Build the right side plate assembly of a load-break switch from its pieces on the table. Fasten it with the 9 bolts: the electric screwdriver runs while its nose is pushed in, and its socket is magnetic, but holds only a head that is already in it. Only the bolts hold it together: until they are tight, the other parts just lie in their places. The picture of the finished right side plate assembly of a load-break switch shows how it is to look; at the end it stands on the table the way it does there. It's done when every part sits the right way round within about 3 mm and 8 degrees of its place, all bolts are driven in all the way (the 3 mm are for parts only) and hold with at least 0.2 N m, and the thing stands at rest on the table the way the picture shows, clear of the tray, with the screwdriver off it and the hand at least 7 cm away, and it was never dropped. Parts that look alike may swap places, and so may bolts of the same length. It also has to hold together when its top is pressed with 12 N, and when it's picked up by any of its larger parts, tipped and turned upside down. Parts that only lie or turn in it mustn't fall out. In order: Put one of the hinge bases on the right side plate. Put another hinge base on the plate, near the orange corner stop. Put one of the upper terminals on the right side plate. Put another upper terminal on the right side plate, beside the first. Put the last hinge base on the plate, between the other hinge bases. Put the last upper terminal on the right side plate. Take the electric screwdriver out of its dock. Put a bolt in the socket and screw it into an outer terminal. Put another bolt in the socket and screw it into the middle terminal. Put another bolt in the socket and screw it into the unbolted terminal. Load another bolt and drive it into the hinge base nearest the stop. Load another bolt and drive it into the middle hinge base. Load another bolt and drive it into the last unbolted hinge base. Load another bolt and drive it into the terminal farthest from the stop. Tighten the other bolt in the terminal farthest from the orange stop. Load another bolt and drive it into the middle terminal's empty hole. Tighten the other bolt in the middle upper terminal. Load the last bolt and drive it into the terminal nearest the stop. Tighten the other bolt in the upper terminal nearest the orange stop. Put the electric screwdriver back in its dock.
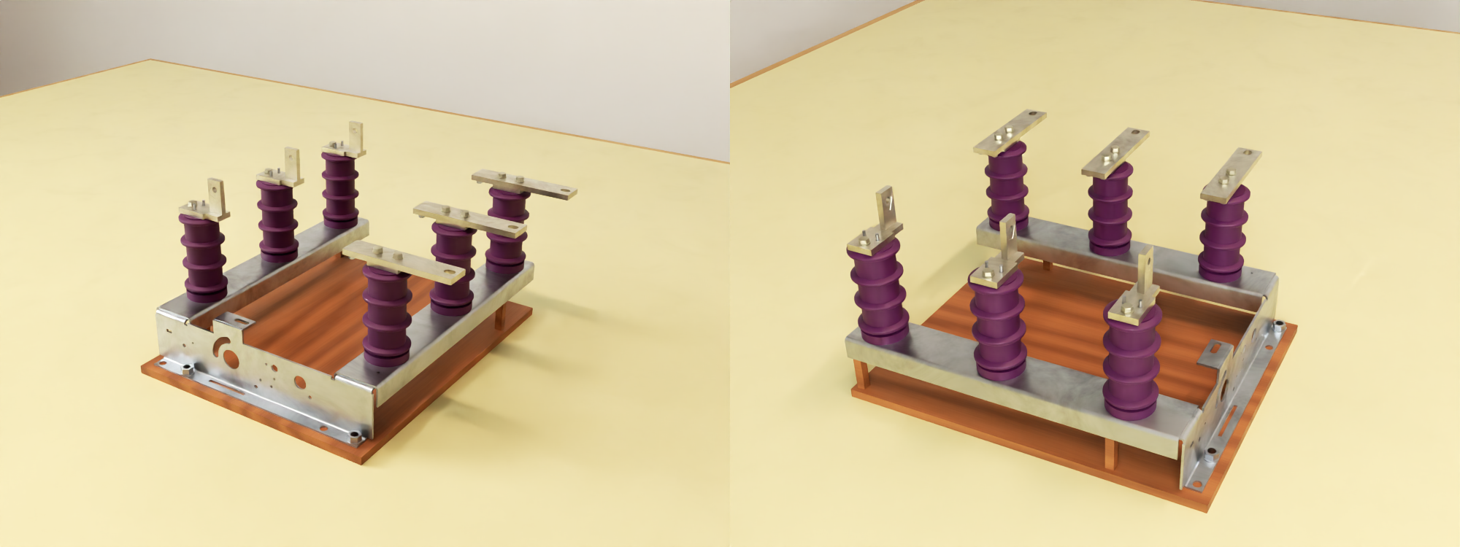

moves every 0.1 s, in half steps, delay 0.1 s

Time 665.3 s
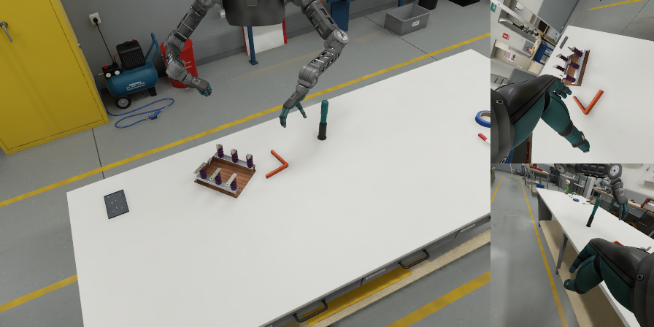C546 R419791671512595529595498468008t515531624i516564626m506544574r490540566e372755748 L532784596517593467593497538096t515512623i521395624m504394625r487393622e596741694

L528506540469494481500
L528504540469494481500
L528504540470494480500
L528506540470492480500
L528508538469492481500
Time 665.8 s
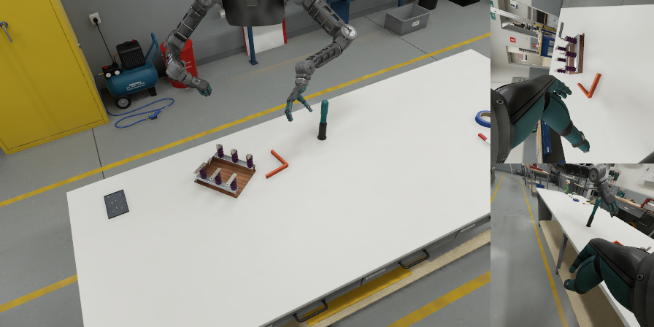C546 R419791671512595529595498468008t515531624i516564626m506544574r490540566e372755748 L541785607534575444589493545096t515512623i521395624m504394625r487393622e608742708

L528508538469492481500
L528508538469494481500
L530506538468494479500
L530508538468492479500
L528508536467492481500
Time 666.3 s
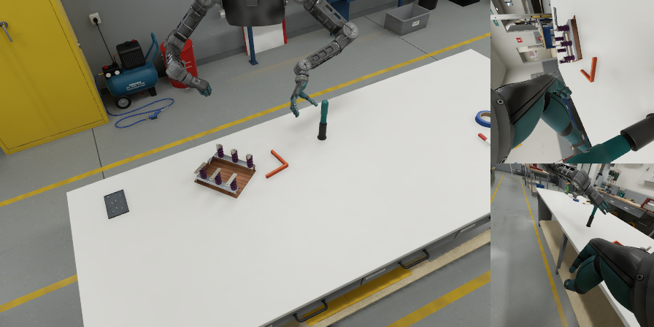C546 R419791671512595529595498468008t515531624i516564626m506544574r490540566e372755748 L549786617550548428585492553096t515512623i521395624m504394625r487393622e613747722

L528506536467492481500
L531506534468492479500
L532506529470494480500
L528506520478494485500
L523504509483496488500
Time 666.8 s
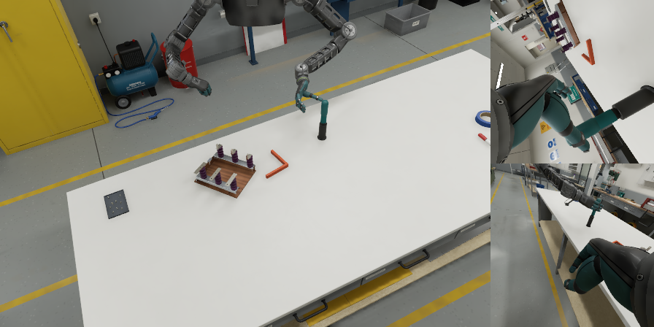C546 R419791671512595529595498468008t515531624i516564626m506544574r490540566e372755748 L558787626560517422579495560096t515512623i521395624m504394625r487393622e614751735

L518502500488498493500
L513502495
L507500496
hold
L500502500
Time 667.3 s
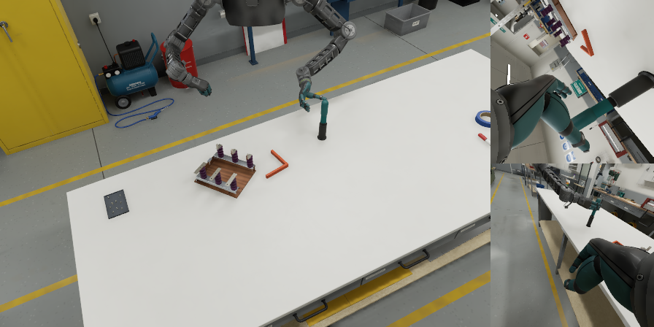C546 R419791671512595529595498468008t515531624i516564626m506544574r490540566e372755748 L562787626563506422578496562096t515512623i521395624m504394625r487393622e614751736

hold
hold
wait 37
L501500498
L508500492
L514500482
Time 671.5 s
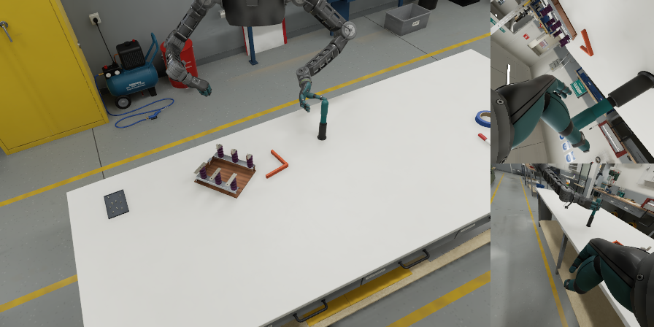C546 R419791671512595529595498468008t515531624i516564626m506544574r490540566e372755748 L562787626563506422578496562096t515512623i521395624m504394625r487393622e614751736

L524502471
L532502461500498498500
L536502454e501492479
L538502452
L538502456
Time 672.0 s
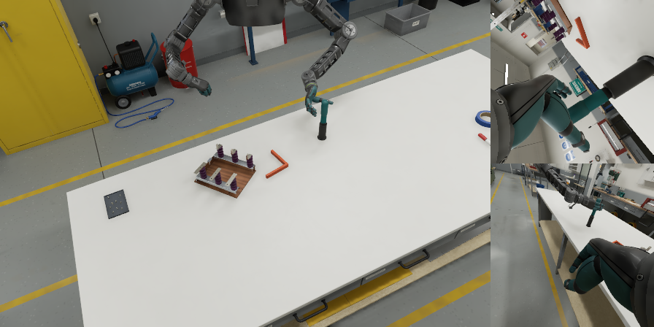C546 R419791671512595529595498468008t515531624i516564626m506544574r490540566e372755748 L570787616563505423577495563096t515512623i521395624m504394625r487393622e614750733

L536504460
L528504464
L523502470
L517502477
L513500485
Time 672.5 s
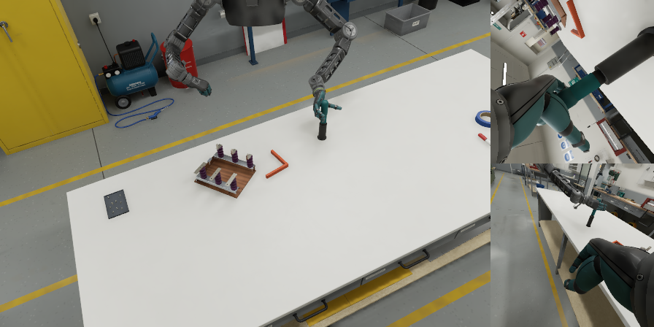C546 R419791671512595529595498468008t515531624i516564626m506544574r490540566e372755748 L578788607563506423577495563096t515512623i521395624m504394625r487393622e613750729

L508500492
L505500495
hold
hold
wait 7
Lt501497501i500509503m500502500
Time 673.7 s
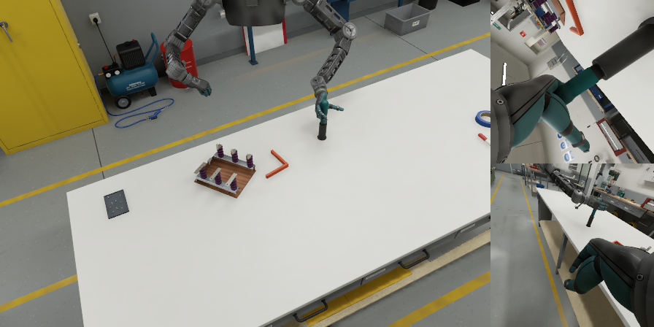C546 R419791671512595529595498468008t515531624i516564626m506544574r490540566e372755748 L580788605563506423577495563096t515512623i521395624m504394625r487393622e613749728

Lt507480504i501538500m501524499r500509502
Lt513456500i500563476m501556478r501547493
Lt514438487i499554445m501560450r502568465
Lt510448480i499523444m501538448r503555440
Lt506469483i500501467m501511463r502522448
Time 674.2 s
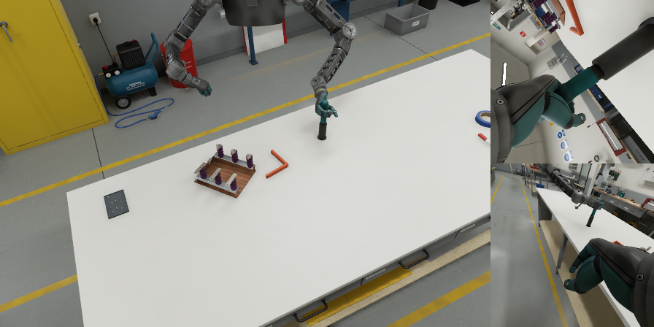C546 R419791671512595529595498468008t515531624i516564626m506544574r490540566e372755748 L580788605563506423577495563000t529459620i520463586m505457590r489454602e613749728

Lt503484487i500497487m500501484r501502473
Li500495489m500499487r500498488
Lt502492493i500494488m500497487r500497489
L499500502500500502500t500496497i501493488m500496486r500496488
Lt500498499i501492487m500495487r500495487
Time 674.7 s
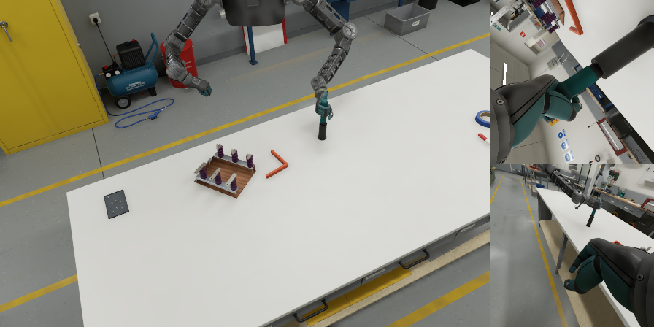C546 R419791671512595529595498468008t515531624i516564626m506544574r490540566e372755748 L580788604563505423577495563000t535439605i520464574m505463574r490467570e613749728

L496502501t499497498i501491486m500495485r500494487
Lm500494485r499493486
Li501491486m500493485r499492485
Li501491486m500492484r499492485
Li501491485m500492483
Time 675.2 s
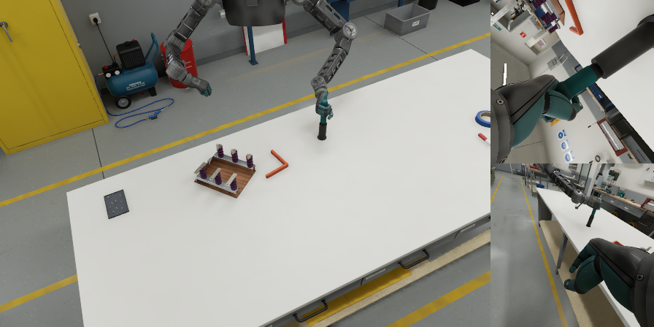C546 R419791671512595529595498468008t515531624i516564626m506544574r490540566e372755748 L580788604563505423578495563000t535439604i520464573m505463574r490468568e613749728

Lr500492485
Lm500492483r500492484
L497496503i500491486m500492482
L497488503
L498474500m500492482r500491484
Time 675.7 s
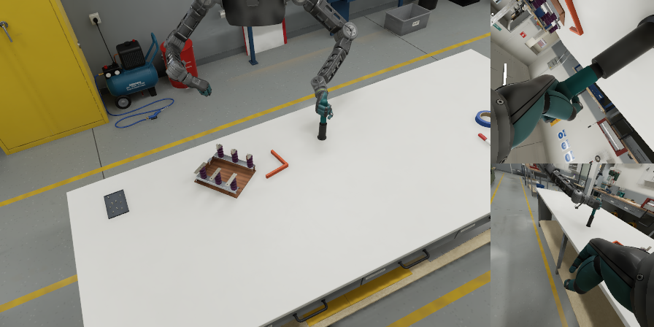C546 R419791671512595529595498468008t515531624i516564626m506544574r490540566e372755748 L580788605563505423578495563000t535439604i520465572m505464573r491468567e613749728

L498458500500500502500i501490486m500492482
L502442500501500504500m500492481
L503432497r499491484
L501426498m500492481
L500426500
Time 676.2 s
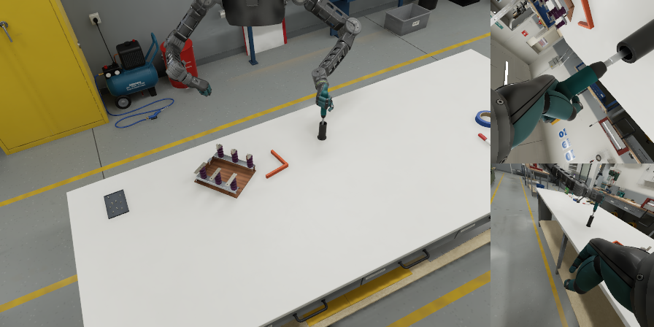C546 R419791671512595529595498468008t515531624i516564626m506544574r490540566e372755748 L580774605563506423578496563000t535439604i520465571m505464572r491469566e618744728

L500432500m500492481e523458492
L502440500
L501452498r500491484
L500468498
L500482500m500492480
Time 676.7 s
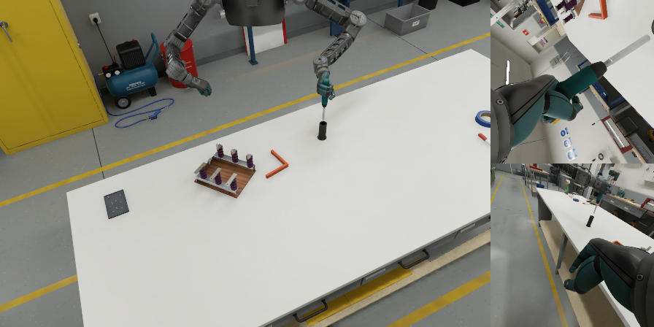C546 R419791671512595529595498468008t515531624i516564626m506544574r490540566e372755748 L580759605563506422578496563000t535439604i520466571m505465571r491469566e623734727

L500492500
hold
Lt499497499
hold
hold
Lt499497498m500490482
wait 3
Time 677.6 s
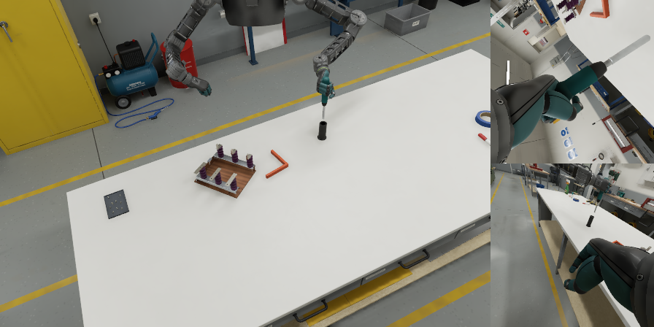C546 R419791671512595529595498468008t515531624i516564626m506544574r490540566e372755748 L580757605563506423578496563000t535440604i520466571m506466570r491469566e623733727

Lm500490483
hold
hold
Li500489487r500490485
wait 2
Lm500490484
Lt499496498
hold
Lt499495498
Lt499495497m500490484
Lt499494497
Lt499493496
Lr499491485
Lt498492496i501489488
Lt498492495
Lt498491495
Lt498491494
Lt498491494
Lt498490494
Lt498490494
Li502490487
Lt498490493m500490484
hold
Lt498493496
Lt499497498
Lt499498499
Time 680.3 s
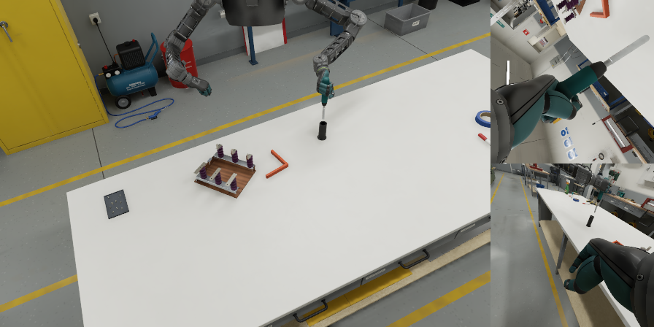C546 R419791671512595529595498468008t515531624i516564626m506544574r490540566e372755748 L580757605563506423578496563000t535437603i520465572m506466571r491469566e623733727

Lr500490486
Lt499497499
hold
Li501490487
Lt499497498
hold
hold
Lr499491485
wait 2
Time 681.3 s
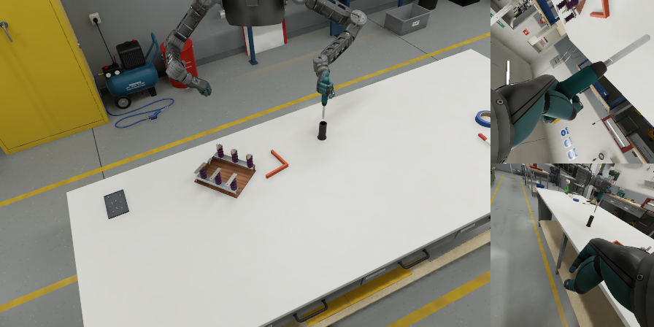C546 R419791671512595529595498468008t515531624i516564626m506544574r490540566e372755748 L580757605563506423578496563000t536439604i520465571m506466571r491469566e623733727

hold
hold
Lm499490484
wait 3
Li500490487
hold
Lr500491485
Lm500491483
Lt498496498
hold
Lt498495497
Lt498494497m501491483
hold
Lt498494497i501489488r500491484
Lt498493496
Lt498492496m500491482
Lt498492495
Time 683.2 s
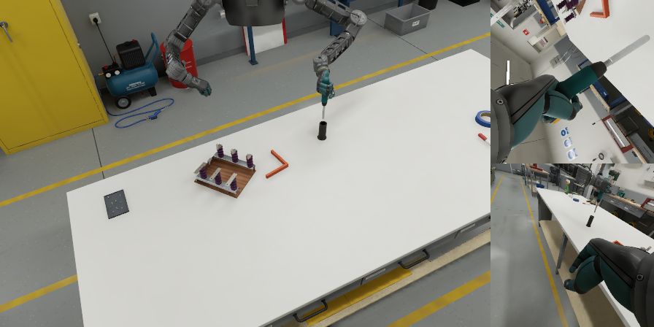C546 R419791671512595529595498468008t515531624i516564626m506544574r490540566e372755748 L580757605563506423578496563000t535437604i519465571m506465572r491469566e623733727

Lt498491495
Lt498491494
Lt498491494
Lt498491494i502490487
Lt498491494
Lt498490494
Lt499495497r499491485
Lt499498499
hold
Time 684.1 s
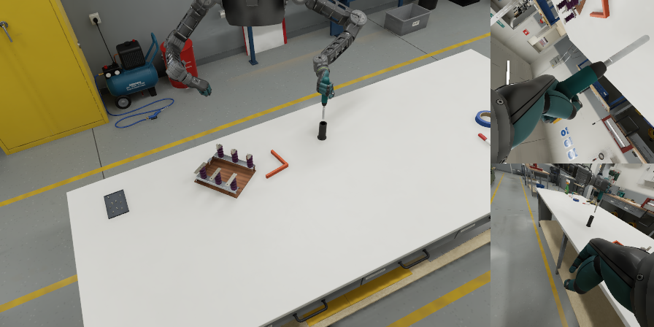C546 R419791671512595529595498468008t515531624i516564626m506544574r490540566e372755748 L580757605563506423578496563000t536437603i520465571m506466571r491469566e623733727

hold
Lt499497499
hold
hold
hold
hold
hold
Lm500490484
hold
hold
hold
Li501490487r500490485
Lm499490484
hold
hold
hold
hold
Lm500490484
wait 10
Lm500490485
Lr499490486
hold
hold
Li500489488m500490484
hold
hold
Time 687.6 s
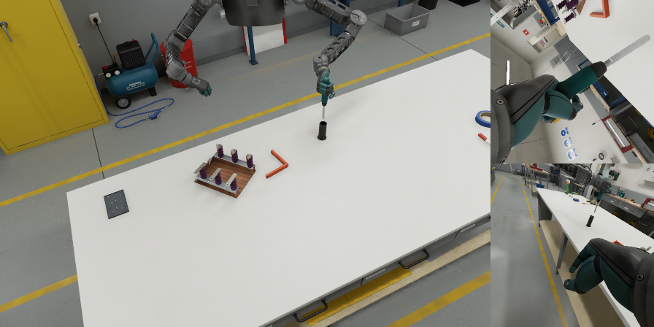C546 R419791671512595529595498468008t515531624i516564626m506544574r490540566e372755748 L580757605563506423578496563000t536439604i519465571m505465572r491469566e623733727

Lt498496497
Lt498495497
hold
Lt498495497i501490487r500491485
Lt498494496m500491483
hold
Lt498493496
Li502490487
Lt498493496
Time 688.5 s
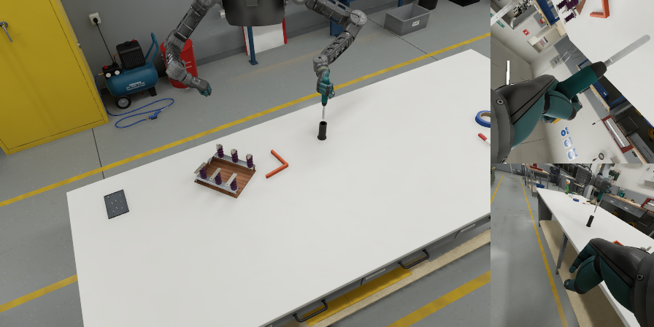C546 R419791671512595529595498468008t515531624i516564626m506544574r490540566e372755748 L580757605563506423578496563000t535437603i519465571m505466571r491469566e623733727

hold
Lt499496498
Lt499497499
hold
Lt499497499r499491484
hold
Lt499497498
hold
hold
Lt499497499
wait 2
Ri499500500
Rt499495501i499506501
Rt499482502i499520502
Rt499468501i499530501
Rt500464498i500531498
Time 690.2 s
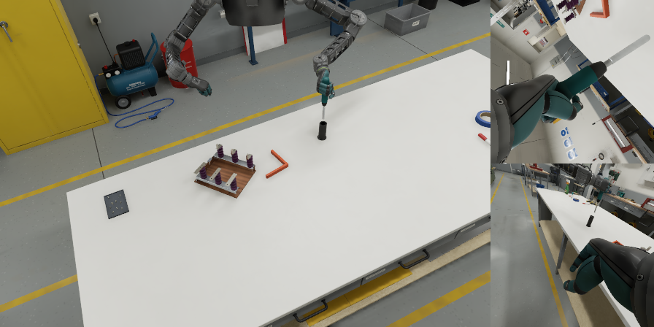C546 R419791671512595529595498468018t515525625i515571627m506544574r490540566e372755748 L580757605563506423578496563000t536439604i520465571m505466571r491469566e623733727

Rt501474497i501523496
hold
hold
Lr500491484
hold
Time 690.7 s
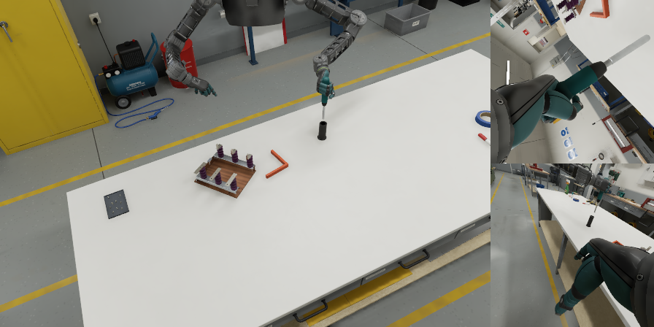C546 R419791671512595529595498468071t515488623i515604624m506544574r490540566e372755748 L580757605563506423578496563000t536439604i520465571m505466571r491469566e623733727

Rt500499500
Li501489488
hold
hold
Lr500491485
Lt498496498
Lt498495497
Lt498496497
Lt499497498
hold
hold
hold
Li501490487
hold
Lr499491485
hold
hold
hold
Lm501490484
hold
hold
Lm500490484
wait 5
R500498500t500503501i500498500 L502494500
R500492500t500508502i500494502m500500499r500500499 L502484500
R500484500t500512503i500490503m500500497r500500497 L500470498
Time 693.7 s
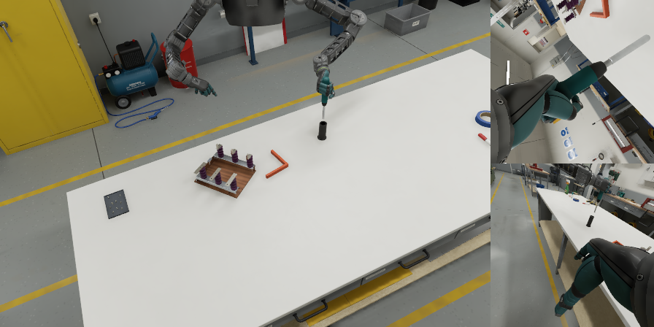C546 R419791671512595529595498468071t515488623i515603625m506544574r490540566e372755749 L580757605563506423578496563000t536438603i519465571m506466571r491469566e623733727

R501472498t499500500i500503499m500499500r500500501 L500450498r500491485
R501462498 L500430498
R502458500m500500502r500500502 L501412498
R500462500 L501400498
R500472500 L500396500m499490484
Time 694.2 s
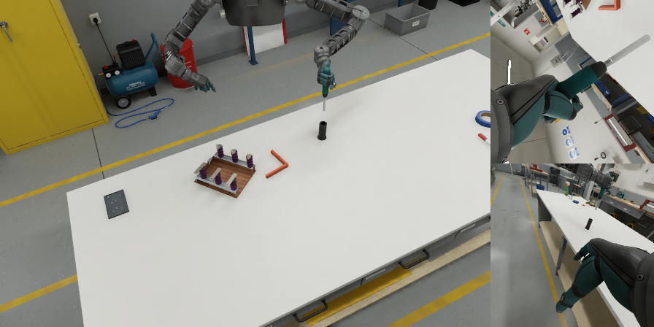C546 R419783671512595529595498468066t515492624i515602625m506543574r490540566e371753747 L580742605563506423578496563000t536438603i519465571m506466571r491469566e626726726

R500482500 L500398500
R500490500 L500408500
L500424500
L502444500m500490484
L500466500
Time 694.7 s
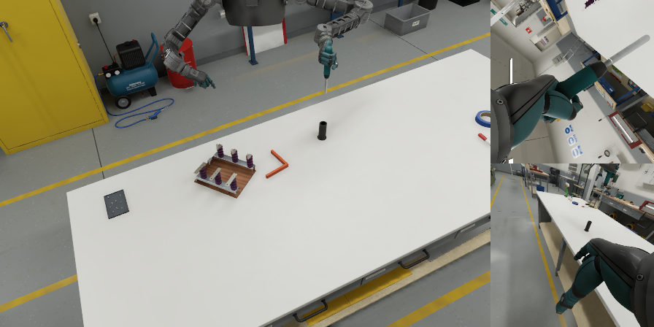C546 R419778671512595529595498468067t515491624i515603625m506544575r490540566e370752747 L580717605563506423578496563000t536438603i519465571m505466571r491469566e628717724

L500484500
hold
hold
hold
hold
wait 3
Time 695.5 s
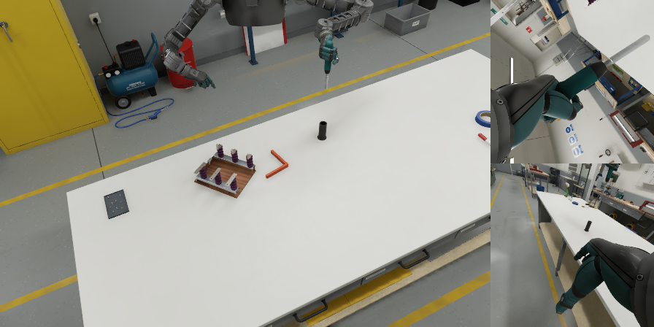C546 R419778671512595529595498468067t515491624i515603625m506544575r490540566e370752747 L580712605563506423578496563000t536438603i519465571m505466571r491469566e628715723

hold
B503501501
B508504503
B513508506
R503500495 B520512509
B526515512
B532518514
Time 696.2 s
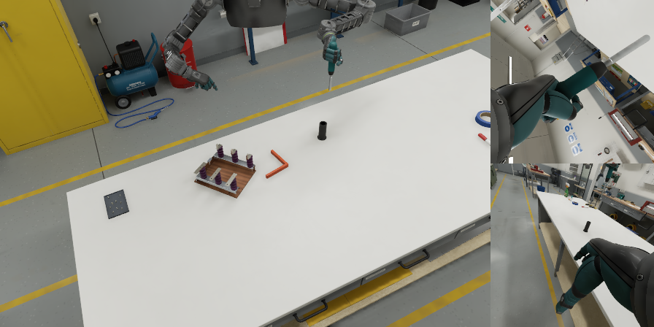C546 R423779665511595530595498469067t515491624i515603625m506544575r490540566e373752739 L585712601564506424577496564000t536438603i519465571m505466571r491469566e632716720

Lm501490484 B538521517
B543523519
B548524521
B552526522
B556527524
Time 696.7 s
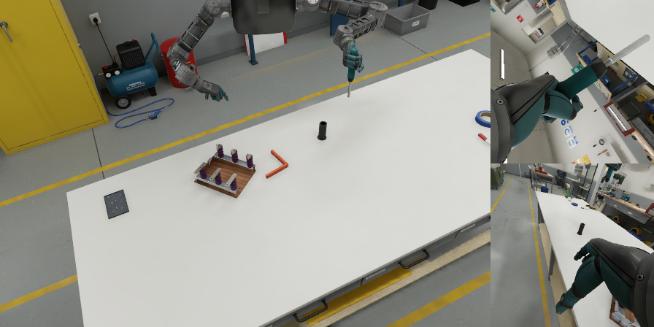C546 R439779638509595530597498476067t515491624i515603625m506544575r490540566e385752708 L606712585569506428572496569000t536438603i519465571m506466571r491469566e644715707

Lm500490485 B560527525
B563527526
B565527527
L500498500r499491485 B566526528
B567524528
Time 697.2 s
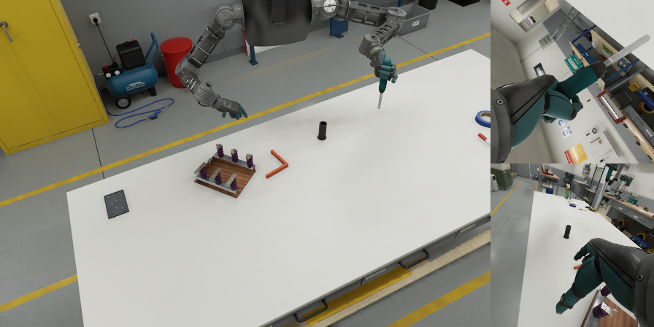C546 R464778598506595531599498485067t515491624i515603625m506544575r490540566e403752664 L635712562576506435565496576000t536438603i519465571m506466571r491469566e661715687

B568523527
B567521527
Lm499490485 B565519526
B562517525
B560515524
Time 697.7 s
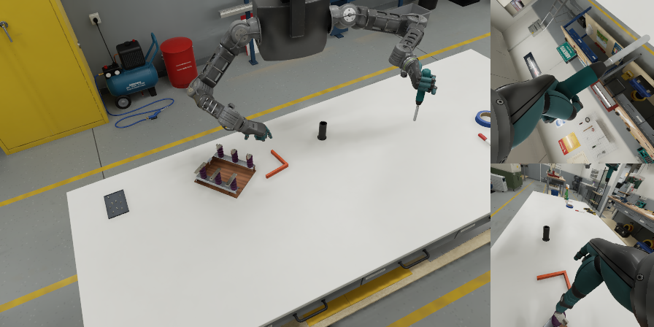C546 R491778558503595532600498496067t515491624i515603625m506544575r490540566e424752617 L665712539582506443557496582000t536438603i519465571m506466571r491469566e678715667

B556513522
B551511520
B546508518
B541507516
Lm500490485 B535506514
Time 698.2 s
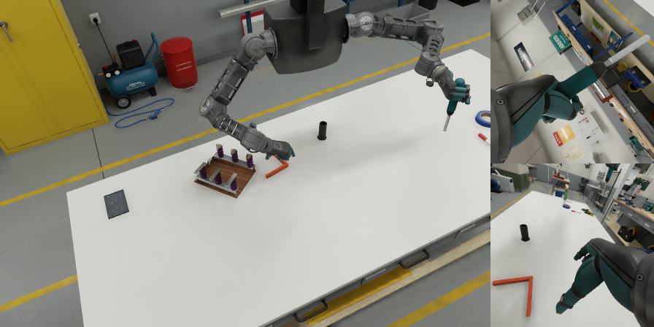C546 R513778527501595532600498504067t515491624i515603625m506544575r490540566e441752580 L688712523587506450550496586000t536438603i519465571m505466571r491469566e690715651

B528504512
Li502489488 B521503509
B514502505
B507501502
hold
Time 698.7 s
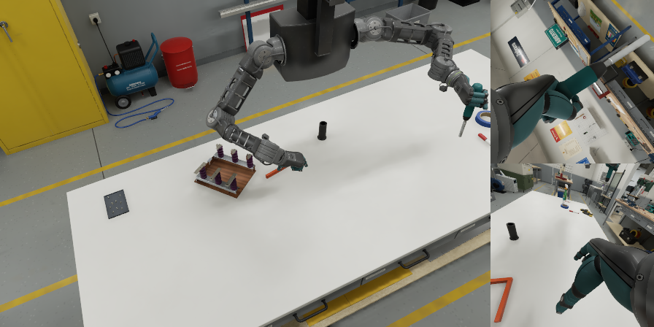C546 R524778512499595532600498508067t515491624i515603625m506544575r490540566e449752563 L698712515588506454547496588000t536438603i520465571m505466571r491469566e696715643

hold
hold
hold
Lr500490485
hold
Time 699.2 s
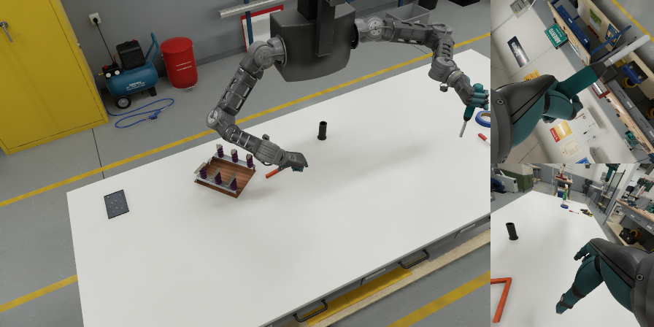C546 R524778512499595532600498508067t515491624i515603625m506544575r490540566e449752562 L698712515588506454546496588000t536438603i520465571m505466571r491469566e696716643

Lm501490485
Li501490487
hold
hold
hold
Lm500490485
hold
hold
hold
Lm499490485
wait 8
Lr499491485
Lm500490485
hold
hold
hold
hold
Li501489488
hold
hold
hold
Rt501505501i500494501
R495502495500504500500t501513500i500485497
R487504489500508502500
R476508479503516503500t500509496i500488489
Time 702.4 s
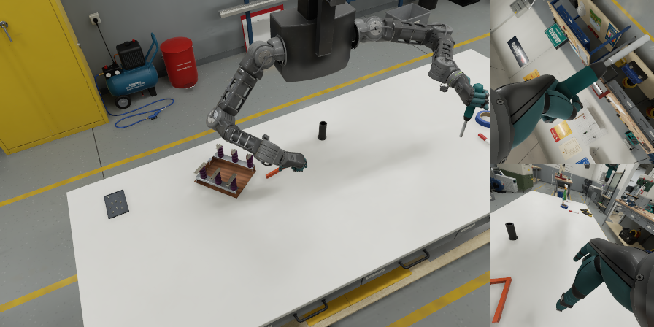C546 R523779512500595532600498507058t515497625i515595625m506544575r490540566e449752562 L698712515588506454546496588000t536438603i519465571m505466571r491469566e696716643

R466512471503524505500t500508491i501488485
R456514463504530507500t500511483i501489487 Li501490487m501490484
R447516460504534507500t500509486i501491493
R442516459504536507500t501511491i501491499
R439516460504536507500t501510497i502488500
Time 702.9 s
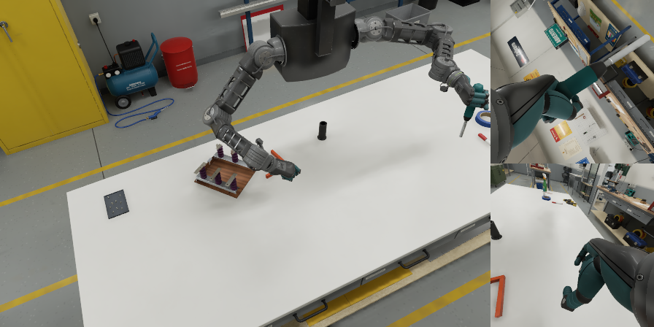C546 R513782504503594535599503483030t516515610i516574608m506544575r490540566e445750565 L698712515588506454547496588000t536438603i519465571m506466571r491469566e696715643

R437516462506536507500t501510499i501488500 Lr500490486
R433514463506538509500t501509500i501494500
R431514463504538509500i500497500 Lm500490485
R430514466504536507500t500507500
R426512469504536507500t499499499i500497499
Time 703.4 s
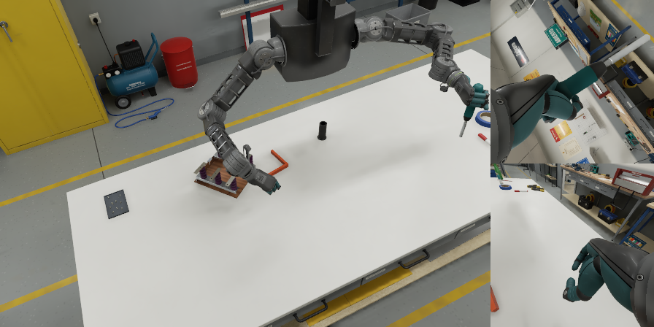C546 R495786493509592538586512451009t518529607i518561608m507544575r490540566e440746569 L698712515588506454547496588000t536438603i519465571m506466571r491469566e696715643

R425512471502536508500t500501497i501493496m500500498r500500498
R422512474502536508500t501506495i502489494m500500497r500500497 Lr499491485
R420510476504536507500t501509496i502491495m500500497r500500497
R418508477503538505500t501506498i501496499m500500497r500500497 Lm499490485
R415506480501538506500t500498503i498509505m500500502r500500503
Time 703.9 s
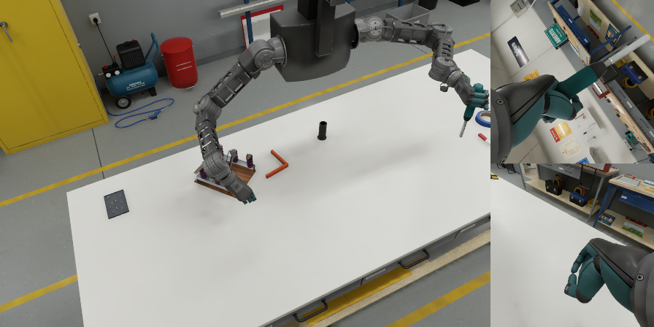C546 R474789486516591537563519425000t518536603i520551603m507544572r490540564e435743573 L698712515588506454547496588000t536438603i519465571m506466571r491469566e696715643

R411506483502536508500
R410506485502536508500t499497503r500500503
R410504487501538506500
R409502491501538506500
R408500496501536506500
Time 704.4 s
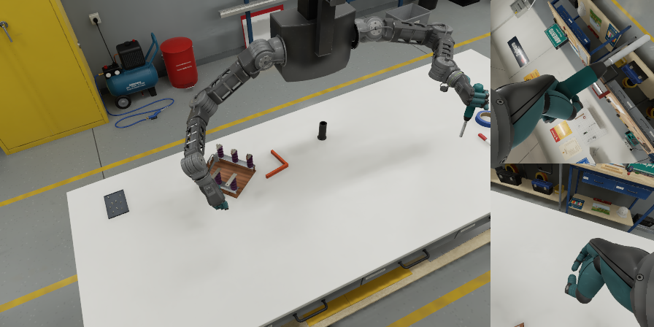C546 R450791481524592532532524408003t517534606i518560608m507544574r490540566e431740577 L698712515588506454547496588000t536438603i519465571m505466571r491469566e696715643

R407498498501536506500
R405498501499538506500 Lm500490485
R404498503499538506500
R405496507499536504500
R403492509499536504500
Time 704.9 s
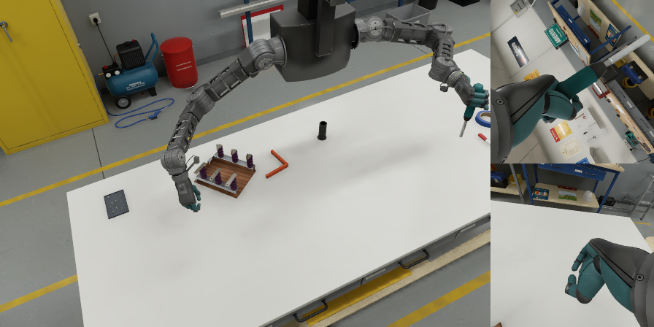C546 R424791481529593524497526403003t517534606i518560608m507544574r490540566e429737581 L698712515588506454547496588000t536438603i519465571m505466571r491469566e696715643

R402490514499538506500
R401488516498538507500
R400488521498536507500
R403486524497536505500
R403484526495536505500e491484513
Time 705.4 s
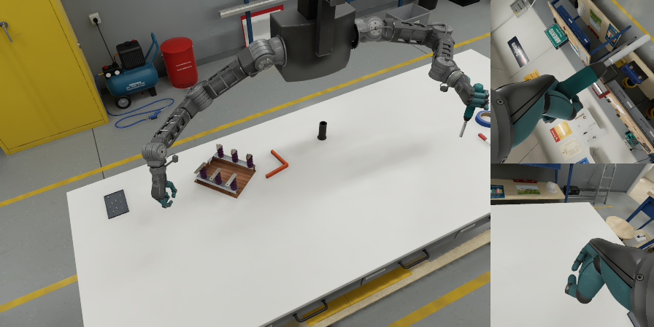C546 R397788485531594511463523410003t517534606i518560608m507544574r490540566e427735584 L698712515588506454547496588000t536438603i519465571m505466571r491469566e696715643

R404482528495536505500 Lm501490484
R405480532495538505500
R406480536495538505500
R409480541495536505500
R412476542495536505500
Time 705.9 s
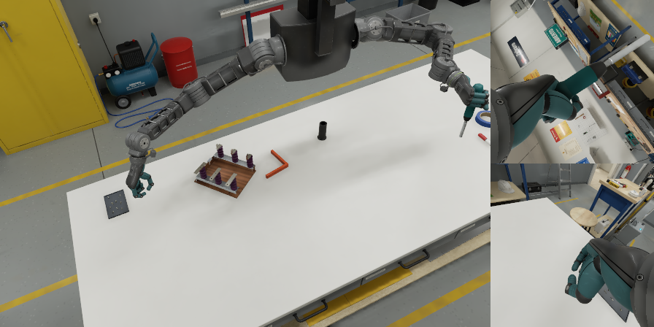C546 R370783493529596496433518428003t517534606i518560608m507544574r490540566e425732587 L698712515588506454547496588000t536438603i519465571m506466571r491469566e696715643

R412474544493536506500
R412472544493536506500 Lm500490485
R415472548493536504500 Lr500491485
R417470549491534504500
R420470553491534506500
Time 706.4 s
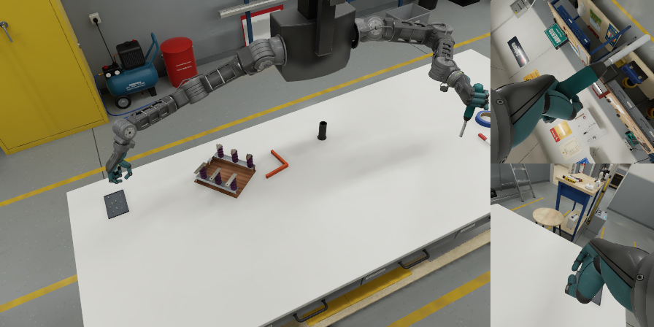C546 R346776505522596482412511454003t517534606i518560608m507544574r490540566e423728588 L698712515588506454547496588000t536438603i519465571m506466571r491469566e696715643

R423468556491536506500
R426468557489536507500
R428468557489534505500
R437470553489532505500
R446472546491528506500 Lm499490485
